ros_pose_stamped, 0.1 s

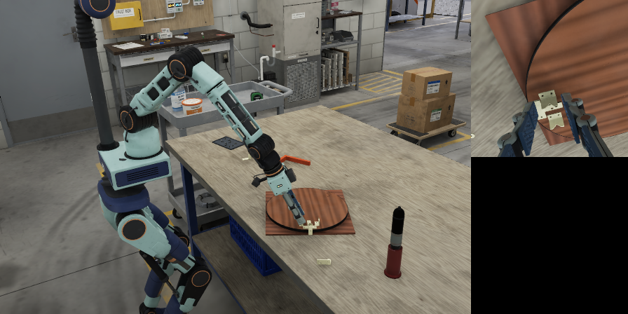R 410 -498 818, 37 -21 -90, 50 87 0, 38. Base. Camera -311 -1592 1635, 38 83 -41, 90 -44 -6
pose: {position: {x: 0.4104, y: -0.4975, z: 0.8179}, orientation: {x: 0.251, y: 0.943, z: -0.054, w: 0.211}}
gripper: {position: 0.0383}
base: {forward: 0.0000, left: 0.0000, turn_left: 0.000}

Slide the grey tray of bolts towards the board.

pose: {position: {x: 0.4128, y: -0.4813, z: 0.8419}, orientation: {x: 0.232, y: 0.949, z: -0.058, w: 0.205}}
gripper: {position: 0.0712}
